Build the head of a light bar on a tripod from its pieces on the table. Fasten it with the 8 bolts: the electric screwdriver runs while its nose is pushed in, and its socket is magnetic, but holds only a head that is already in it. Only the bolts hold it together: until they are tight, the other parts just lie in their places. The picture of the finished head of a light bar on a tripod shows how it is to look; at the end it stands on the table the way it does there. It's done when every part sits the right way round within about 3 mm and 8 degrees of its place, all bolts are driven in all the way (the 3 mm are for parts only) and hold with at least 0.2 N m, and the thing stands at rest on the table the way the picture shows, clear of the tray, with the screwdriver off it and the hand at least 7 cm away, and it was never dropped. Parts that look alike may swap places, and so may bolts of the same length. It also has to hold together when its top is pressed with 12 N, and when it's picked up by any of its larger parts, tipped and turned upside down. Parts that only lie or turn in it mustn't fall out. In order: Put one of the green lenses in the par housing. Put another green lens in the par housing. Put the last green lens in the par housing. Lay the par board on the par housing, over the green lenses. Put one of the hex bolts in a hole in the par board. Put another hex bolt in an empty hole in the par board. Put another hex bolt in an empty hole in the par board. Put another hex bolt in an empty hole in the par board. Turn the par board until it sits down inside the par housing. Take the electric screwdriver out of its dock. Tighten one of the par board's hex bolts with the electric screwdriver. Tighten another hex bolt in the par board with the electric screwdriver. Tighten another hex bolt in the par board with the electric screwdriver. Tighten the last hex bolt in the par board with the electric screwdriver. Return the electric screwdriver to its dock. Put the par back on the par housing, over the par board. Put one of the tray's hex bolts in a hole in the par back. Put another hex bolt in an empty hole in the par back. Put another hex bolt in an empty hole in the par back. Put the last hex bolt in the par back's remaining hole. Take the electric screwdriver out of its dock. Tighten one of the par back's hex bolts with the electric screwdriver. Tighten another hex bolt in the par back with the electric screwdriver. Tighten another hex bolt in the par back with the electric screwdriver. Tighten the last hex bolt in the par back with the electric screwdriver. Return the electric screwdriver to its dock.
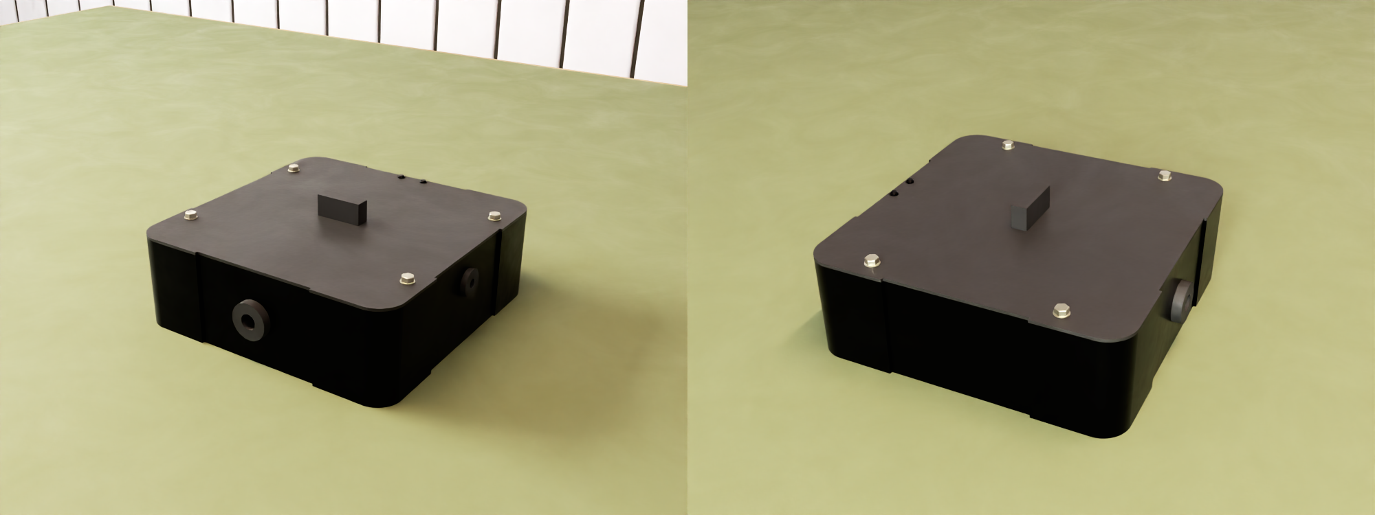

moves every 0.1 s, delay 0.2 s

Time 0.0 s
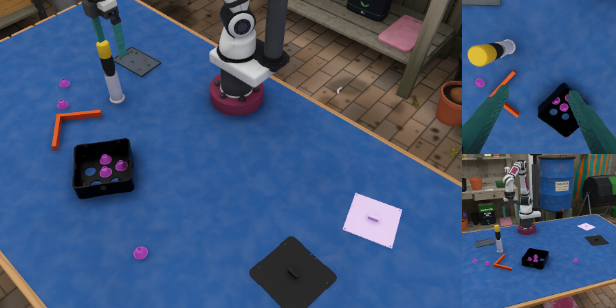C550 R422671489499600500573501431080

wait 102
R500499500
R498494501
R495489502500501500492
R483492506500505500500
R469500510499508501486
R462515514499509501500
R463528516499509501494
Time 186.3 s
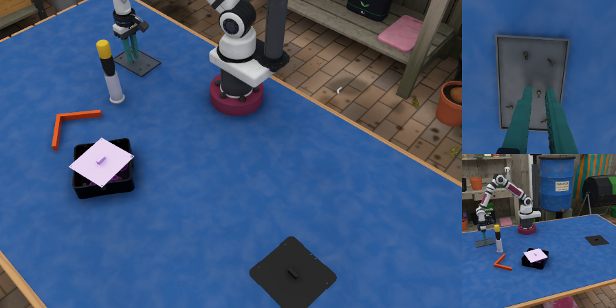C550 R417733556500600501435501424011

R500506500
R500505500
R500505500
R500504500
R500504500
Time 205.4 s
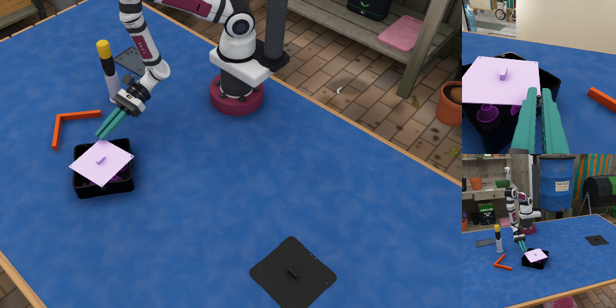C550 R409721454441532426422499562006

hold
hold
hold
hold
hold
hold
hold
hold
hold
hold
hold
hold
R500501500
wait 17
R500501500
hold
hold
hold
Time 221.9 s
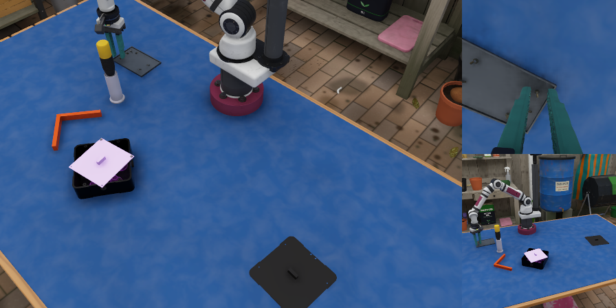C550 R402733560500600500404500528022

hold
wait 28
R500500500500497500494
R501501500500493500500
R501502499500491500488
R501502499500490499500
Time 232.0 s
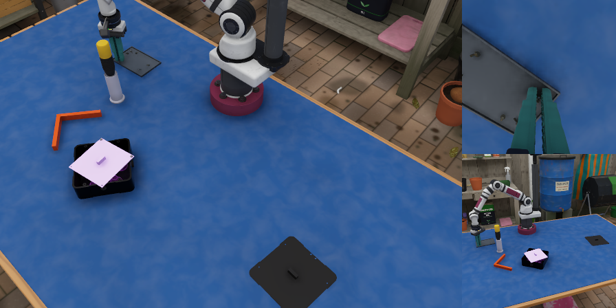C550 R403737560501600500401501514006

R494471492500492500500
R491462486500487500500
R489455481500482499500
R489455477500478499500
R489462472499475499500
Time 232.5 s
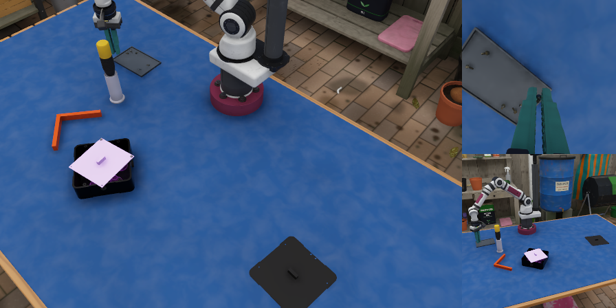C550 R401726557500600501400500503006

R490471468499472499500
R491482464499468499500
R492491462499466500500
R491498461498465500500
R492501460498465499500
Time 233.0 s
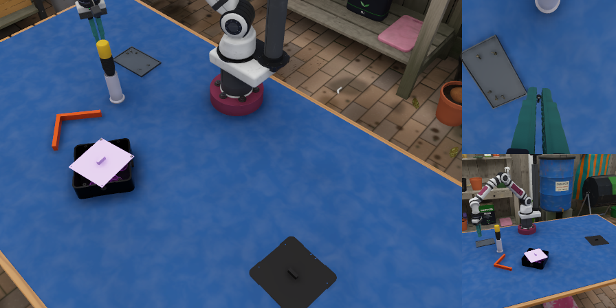C550 R396708543501600501409501458006

R492502460499465499500
R491501460499465500500
R491501459499465500500
R492501458499464500500
R493501458499464500500
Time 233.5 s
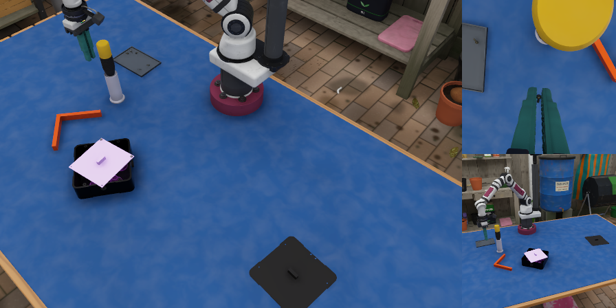C550 R392708523501600501450502413006

R494501459499465499500
R494501459499465499500
R495501460500465498500
R498500459501465496500
R502500459502466494500
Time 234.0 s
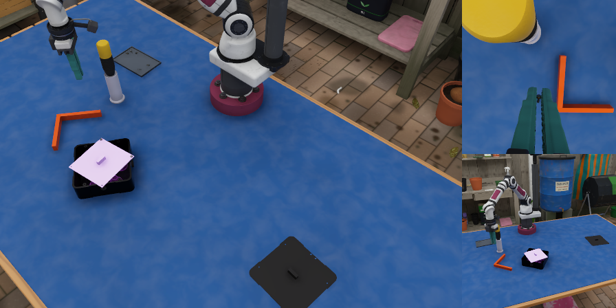C550 R389708504502600502505502400006

R507500460503466493500
R510500461505466492500
R514500461507467492500
R516500462509468492500
R517501462511468492500
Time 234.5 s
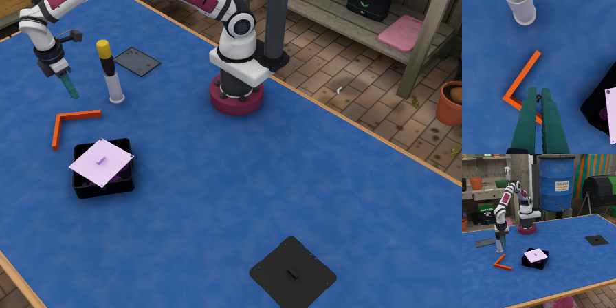C550 R389708484509599509562502422006

R516502463512468493500
R515502463513468495500
R513501463513468497500
R512500462513467499500
R511500461513468500500
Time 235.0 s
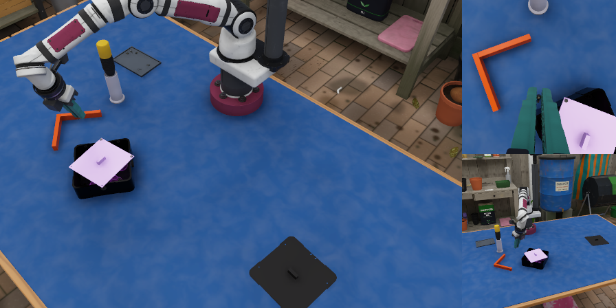C550 R397708462508593536597501475006

R511500461513468502500
R511500462513468504500
R511500463513468505500
R511501463514468507500
R512505464515470510500
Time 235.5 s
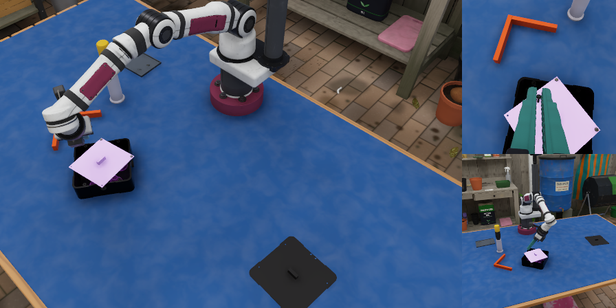C550 R403708442480581555595502532006

R513508467516472513500
R514512471516475516500
R515514475516478518500
R514515479514482518500
R511514483511485516500
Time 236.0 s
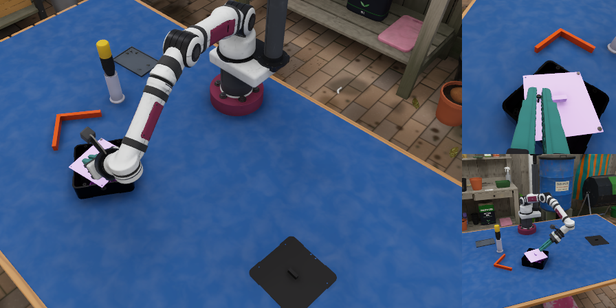C550 R410711424438557554566502575006

R508515489507490511500
R505513494503495506500
R502507498
hold
R500500500
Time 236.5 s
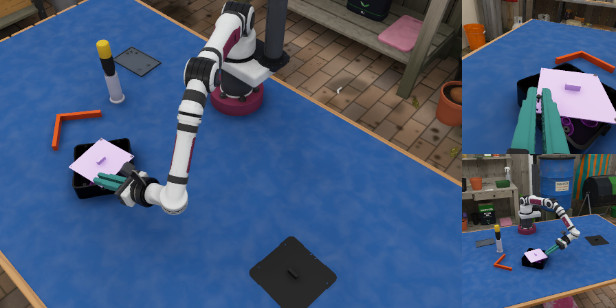C550 R415718417416531545548501588006

R500500500500500500500
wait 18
R500501500
R500504500501500501500
R500506501502500502500
R500505501
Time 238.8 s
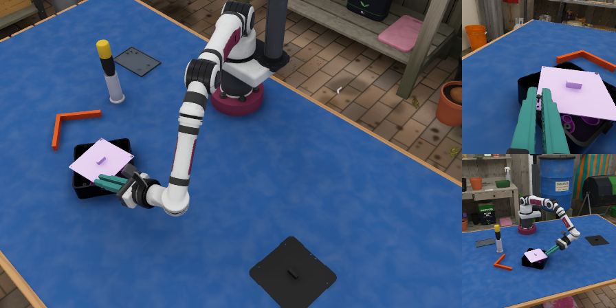C550 R415719417416531545547502588006

hold
hold
hold
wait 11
R500502500
hold
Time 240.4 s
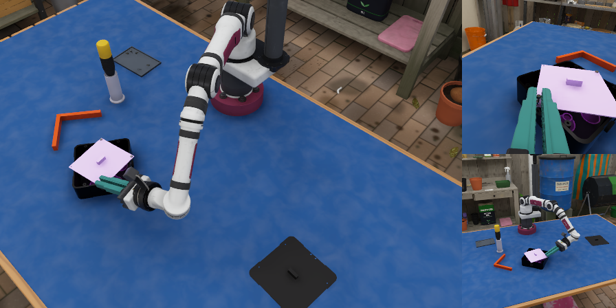C550 R415720417415528545547501588006

R500502500
R500502500
R500502500
R500502500
hold
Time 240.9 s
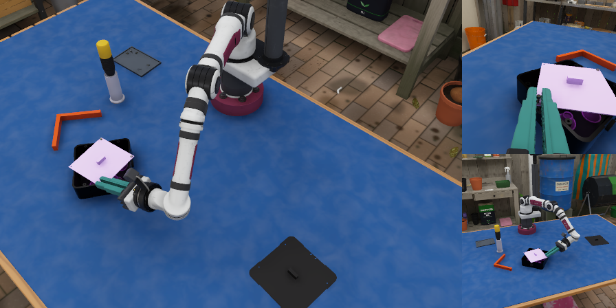C550 R415721417415528545547501588006

hold
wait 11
R500500500500500500514
R500500500500500500506
hold
hold
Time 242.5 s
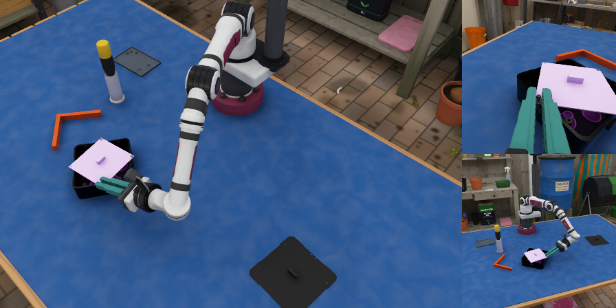C550 R415722417415528545547501588015

hold
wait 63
R500496500
R500488500
R498482506499505498500
R494481514497513494500
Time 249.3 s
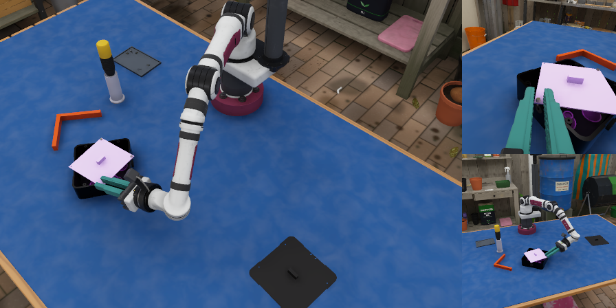C550 R415722417415528545547501588012

R491481522494520491500
R490481528492525490500
R491480532490528490500
R493479534488530490500
R494479535486530491500
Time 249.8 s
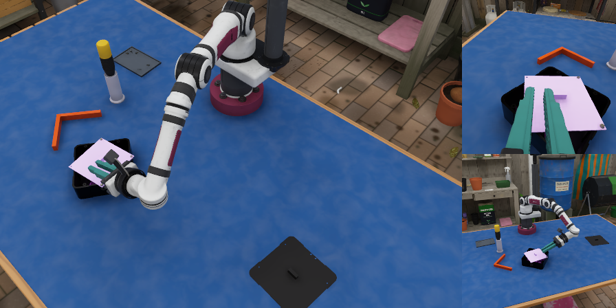C550 R412712425432541561567501574012

R494479535486531492500
R494479535485531494500
R495478534485531496500
R495476533485531498500
R496475531484531499500
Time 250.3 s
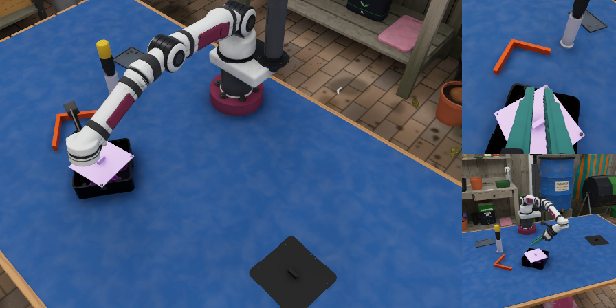C550 R408701443477566572596501530012

R497473531484531501500
R499472530485531502500
R501471530485531504500
R503470531485531506500
R504468532486531508500
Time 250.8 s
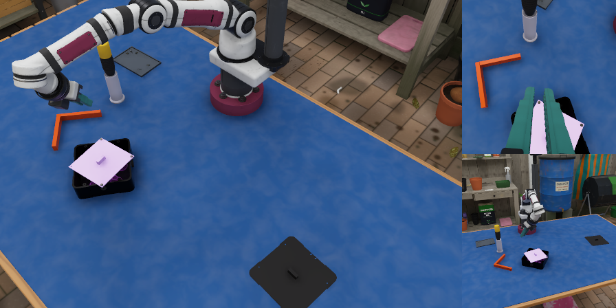C550 R406688459512584552597501476012

R502468532487531509500
R501470531489531510500
R500475530490531511500
R501482529492529512500
R503489527493526512500
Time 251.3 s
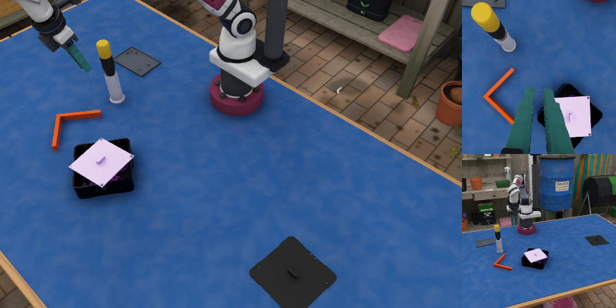C550 R408673475519596519570501429012

R504495522495523511500
R504498518497519509500
R503499515498515507500
R501499512499512504500
R500499511500513502504
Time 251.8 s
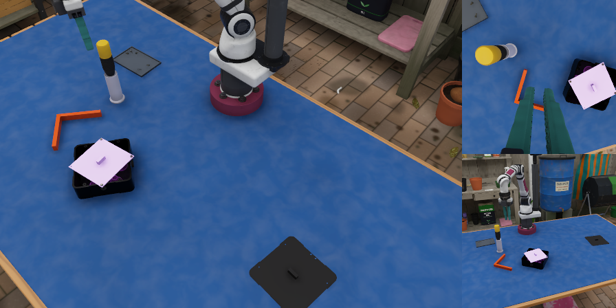C550 R410668487504600502532501405012

R500500512501515501500
R500500514501519500500
R499500516500524500500
R498500520500528500500
R499500523500532500500
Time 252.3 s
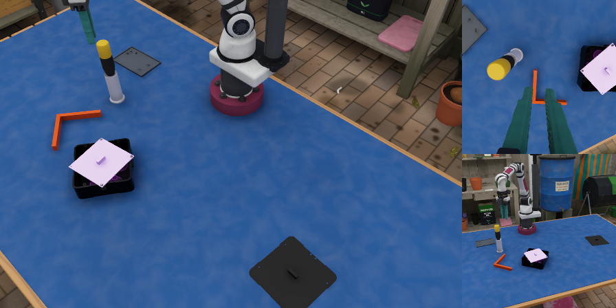C550 R410668493499600501506501400016

R500500524501534500500
R502501525501534500500
R503501525501534500504
R505501525500535500500
R505502525500535500500
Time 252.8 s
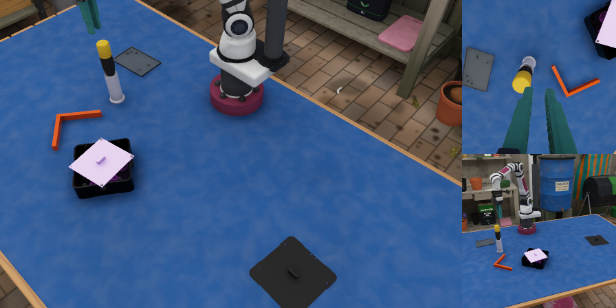C550 R410668504500600501452500412016

R505502524500535500500
R505502524501534499500
R505502524501535499500
R505503524501535500500
R505502524501535500500
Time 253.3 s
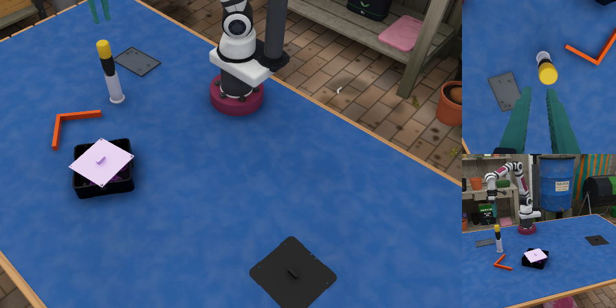C550 R412669516500600500410500456020

R505504524500534500504
R505506524500534500500
R505512523501534500500
R504520522501533500500
R504530520501530500500
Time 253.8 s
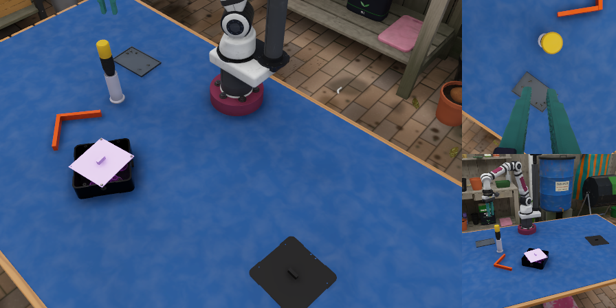C550 R414670527500600499401501510020

R505539518500527500500
R505547515500523500500
R504551512501519500500
R504553510501516500503
R504553510501514501500
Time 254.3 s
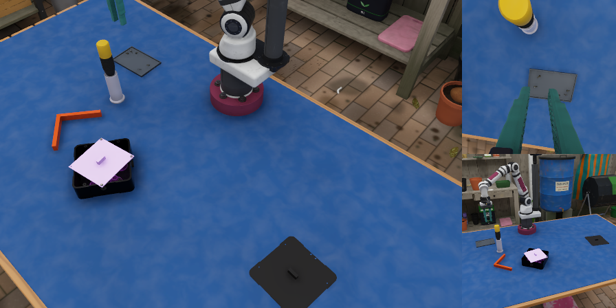C550 R416684537501600499420501560024

R504552509501514501500
R504552508501514501495
R504550508500513501500
R503547508500512501500
R503540506501510500500
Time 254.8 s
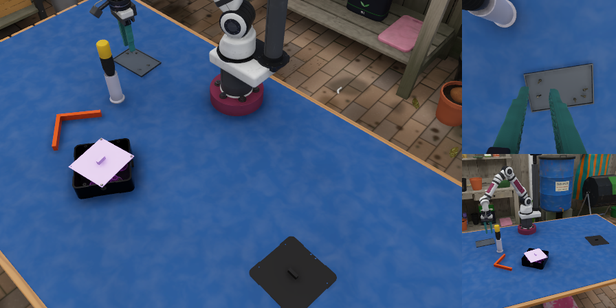C550 R418714543501600499442501582027

R502530503501506500500
R501518501
R500508501
hold
hold
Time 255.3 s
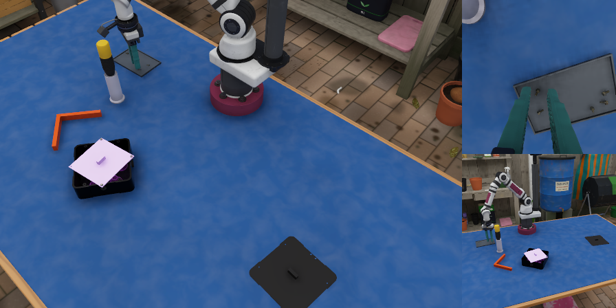C550 R419732546501600499455501589022

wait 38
R500500500500500500488
R500501499
R501503499500500501500
R502505499
R501505499
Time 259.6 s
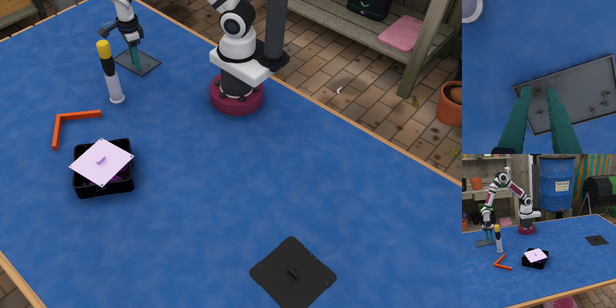C550 R419733546501600499455501589016

R501505499
R500506500
R500505500
R500504500
R500500500
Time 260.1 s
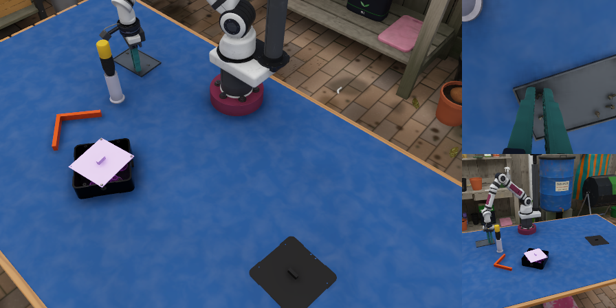C550 R420736545500600499455501589010

hold
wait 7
R500499500500500500506
R500496500
R500493500500500500512
R500491500
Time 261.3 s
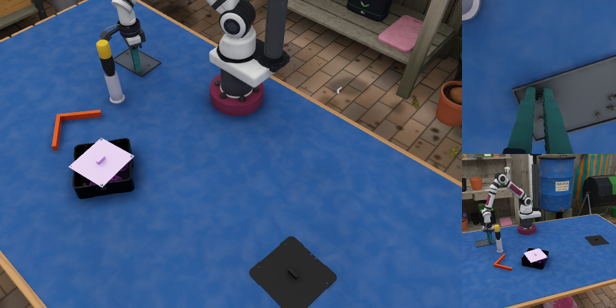C550 R420736545500600500455500589011

R500492500
hold
hold
hold
hold
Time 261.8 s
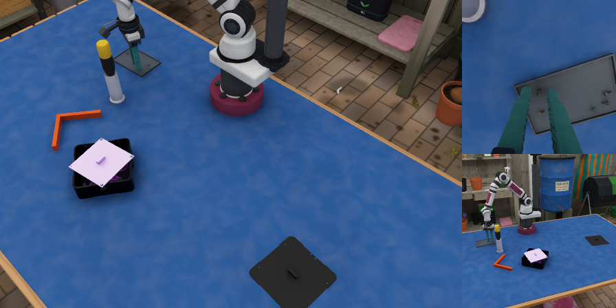C550 R420732545500600499455500589022

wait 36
R500500500500500500488
R500502500500499500500
R500503500
R500505501500499500500
R500505501
R500506500
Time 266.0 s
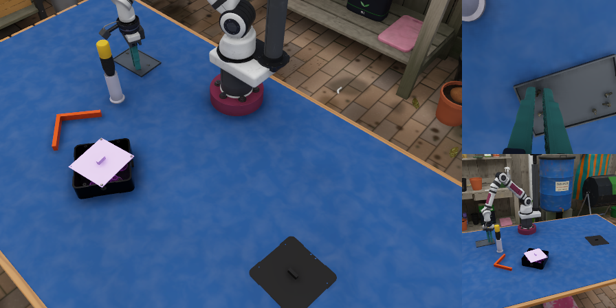C550 R420733545500600499454500589010

R500505499
R500505499
R500505500
R500505500
R500505500
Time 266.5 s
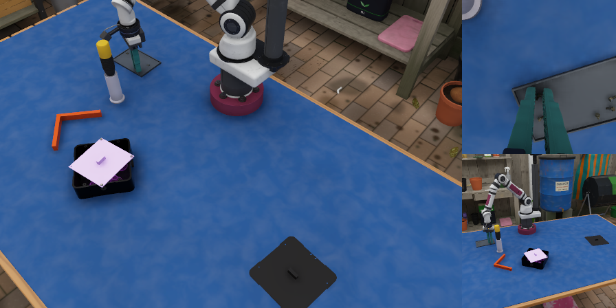C550 R420736545500600499453500589010

R500500500
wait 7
R500500500500500500490
hold
hold
hold
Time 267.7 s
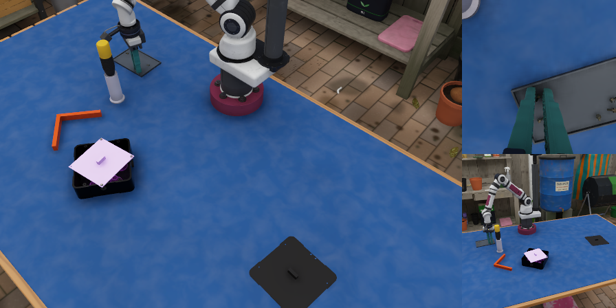C550 R420737545500600499454500589009

hold
hold
hold
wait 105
R499498503
R498497507
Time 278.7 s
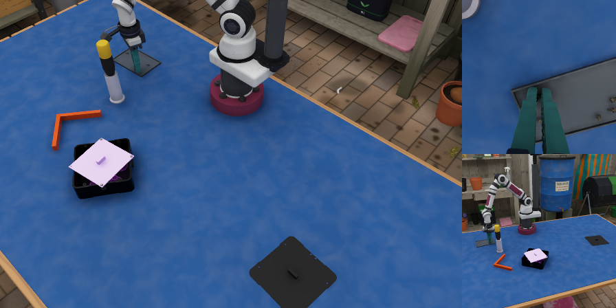C550 R420737545500600500454500589006

R497498511
R497500513
R498502512
R498503509
R499502505
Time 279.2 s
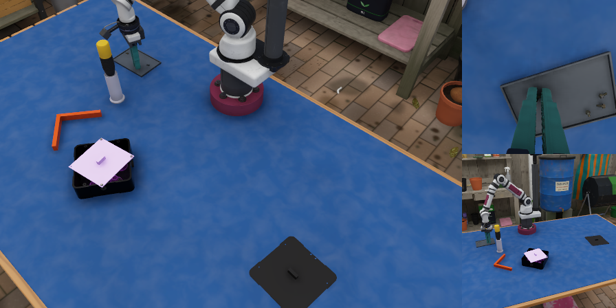C550 R419736550500600499454501589006

hold
hold
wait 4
R500500500500500500514
R500500500500500500506
hold
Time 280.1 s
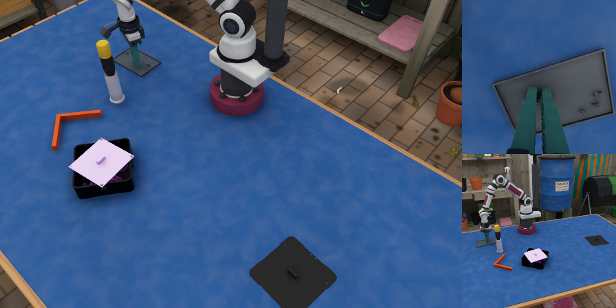C550 R418737552500600500454500589006

hold
hold
hold
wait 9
R500497500
R499493500500502500504
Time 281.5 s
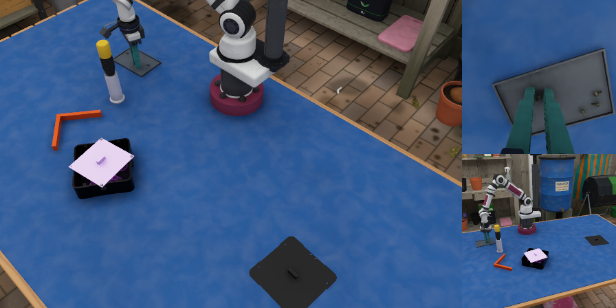C550 R418737552500600500454500589012

R499492500500506500500
R499495500500512500505
R500497500500515500500
R499498501500516500500
R499498501500515500500
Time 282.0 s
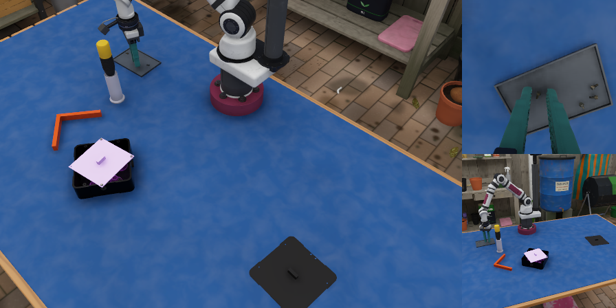C550 R418734552500600500461500592020

R500499501500513500500
R500499500500508500500
R500499500500504500505
hold
hold
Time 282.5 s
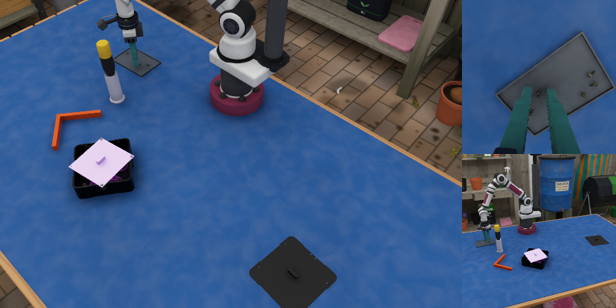C550 R418734552500600499484500599020

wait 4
R500500500500500500503
hold
hold
R500500500500499500494
hold
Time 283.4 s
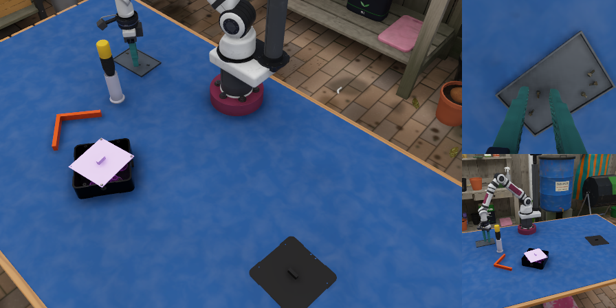C550 R418733552500600500485500599027

hold
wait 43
R500501500500499500490
R499502500499497500500
R499503499499495500500
R500504499
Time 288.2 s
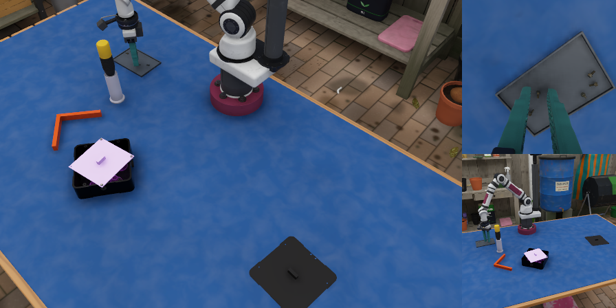C550 R418734552500600499483501599022

R500505499
R500506500
R500506500
R500505500
R500504500
